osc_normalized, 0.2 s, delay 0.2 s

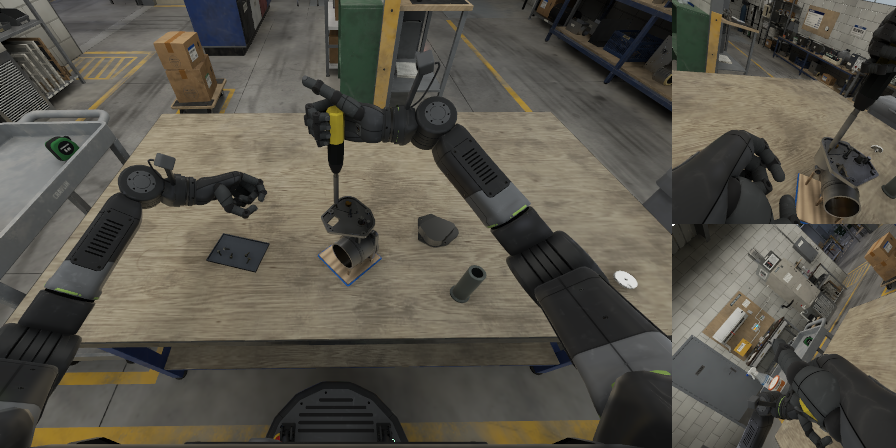R 489 53 1157, -58 82 -2, 82 58 -3, 0, tips 65 95 80, 22 47 76, 5 47 76, -12 46 76, -30 50 76. L 490 169 961, -29 -78 -56, -94 35 0, 6, tips 18 -32 107, 18 -63 107, 6 -43 74, -10 -40 66, -22 -39 59. Base. Head 0 50. Camera 80 1 1410, 63 0 -78, 0 -100 0

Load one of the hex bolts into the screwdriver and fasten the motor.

[0.002, 0.001, -0.019, 0.000, 0.000, 0.000, 1.00, 0.000, 0.000, 0.000, 0.000, 0.000, 0.000, 0.000, 0.000, 0.000, 0.000, 0.000, 0.000, 0.000, 0.000, 0.000, 0.000, 0.000, 0.000, 0.000, 0.000, 0.000, 0.87, 0.000, 0.000, 0.000, 0.000, 0.000, 0.000, 0.000, 0.000, 0.000, 0.000, 0.000, 0.000, 0.000, 0.000, 0.000, 0.000, 0.000, 0.000, 0.000, 0.000]
